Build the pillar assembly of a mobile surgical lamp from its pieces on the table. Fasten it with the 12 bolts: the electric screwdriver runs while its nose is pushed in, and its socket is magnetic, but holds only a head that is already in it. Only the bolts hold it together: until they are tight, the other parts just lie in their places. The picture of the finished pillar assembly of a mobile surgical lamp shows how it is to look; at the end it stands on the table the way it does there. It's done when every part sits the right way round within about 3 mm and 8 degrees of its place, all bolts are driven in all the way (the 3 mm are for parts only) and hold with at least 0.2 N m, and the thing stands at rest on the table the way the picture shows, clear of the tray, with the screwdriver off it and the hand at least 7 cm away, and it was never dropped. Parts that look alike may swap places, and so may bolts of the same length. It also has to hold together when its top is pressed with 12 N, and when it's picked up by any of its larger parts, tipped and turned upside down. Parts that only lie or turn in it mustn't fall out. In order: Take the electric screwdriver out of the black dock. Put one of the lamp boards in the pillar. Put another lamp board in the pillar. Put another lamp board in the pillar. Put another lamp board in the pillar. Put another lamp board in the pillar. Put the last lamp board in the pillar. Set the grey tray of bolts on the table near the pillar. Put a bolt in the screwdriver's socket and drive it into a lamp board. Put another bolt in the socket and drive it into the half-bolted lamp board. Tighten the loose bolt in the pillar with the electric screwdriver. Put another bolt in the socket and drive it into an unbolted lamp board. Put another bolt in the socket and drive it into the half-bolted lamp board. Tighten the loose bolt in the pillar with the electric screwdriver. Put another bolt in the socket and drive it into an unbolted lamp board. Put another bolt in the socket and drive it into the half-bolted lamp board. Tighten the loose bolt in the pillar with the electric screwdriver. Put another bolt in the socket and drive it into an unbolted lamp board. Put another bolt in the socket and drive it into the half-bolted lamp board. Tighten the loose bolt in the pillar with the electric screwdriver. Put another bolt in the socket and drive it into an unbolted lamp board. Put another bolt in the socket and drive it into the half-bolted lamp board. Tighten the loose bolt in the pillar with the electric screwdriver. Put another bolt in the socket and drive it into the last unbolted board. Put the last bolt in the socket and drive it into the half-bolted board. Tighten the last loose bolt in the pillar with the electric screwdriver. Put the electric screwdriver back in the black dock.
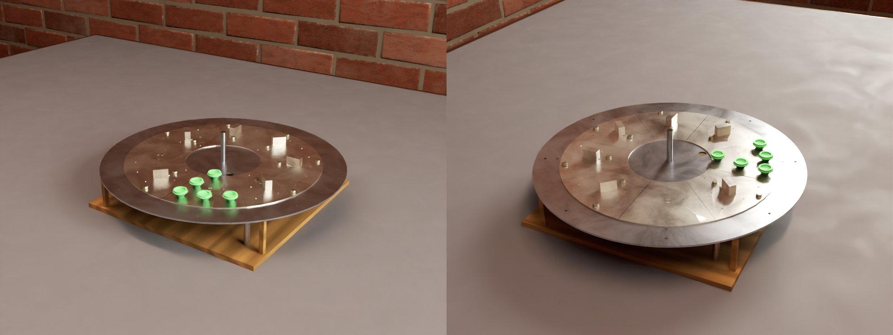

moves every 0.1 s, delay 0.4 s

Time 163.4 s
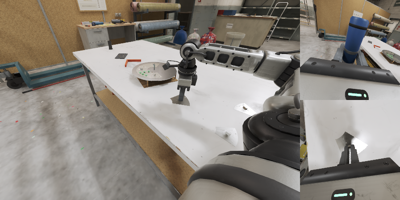C538 R536582358500600501536499593007e595534316 L383535286466501594594499534034e387527164 E460538

R524492537501524500500
R525493539501524499500
R525493539501523499500
R523493535501521499500
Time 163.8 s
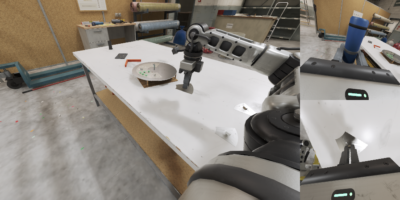C538 R544574369500600499566501575007e592535319 L383535286466501594594499534034e387527164 E460538

R519495529501518500500
R514496521501513500500e488497509
R509498514501508499500
R504499508501504499500
